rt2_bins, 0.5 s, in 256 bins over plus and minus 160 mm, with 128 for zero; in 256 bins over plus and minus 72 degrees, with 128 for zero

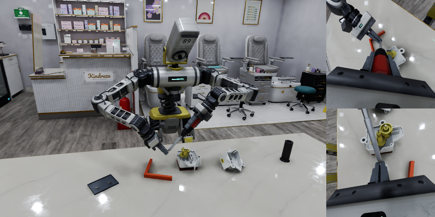R 440 -141 87, 1 63 -77, 100 0 0, 3. L 440 -23 210, 0 -64 -77, -50 66 -55, 34. Base. Camera 1327 -342 645, -92 19 -34, 20 98 1

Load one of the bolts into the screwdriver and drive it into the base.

0 128 132 133 128 128 128 255 128 128 128 127 128 128 200 128 128 128
